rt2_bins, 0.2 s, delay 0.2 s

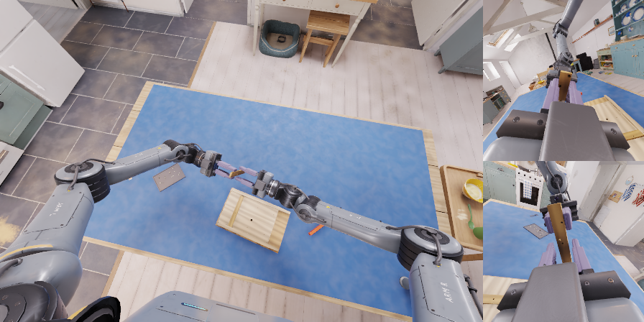R 426 59 233, 27 95 -16, 86 -16 49, 34. L 411 92 270, -27 -95 18, -85 15 -50, 20. Base. Camera 215 12 932, 35 8 -93, 21 -98 0

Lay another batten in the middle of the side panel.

0 128 128 128 126 128 128 254 128 128 128 128 128 128 255 128 128 128
